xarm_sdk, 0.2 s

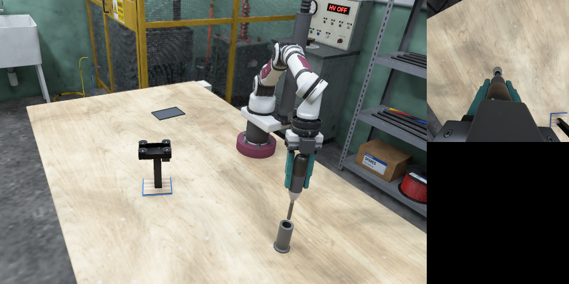R 278 478 235, 7 13 -99, 86 -50 -1, 36. Camera 830 913 728, -48 -72 -50, -85 52 6
arm.set_servo_cartesian([278.5, 478.0, 234.7, -179.5, -8.5, 59.7])
arm.set_gripper_position(378)

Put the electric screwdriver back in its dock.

arm.set_servo_cartesian([278.4, 478.0, 211.7, -179.6, -8.5, 59.8])
arm.set_gripper_position(0)
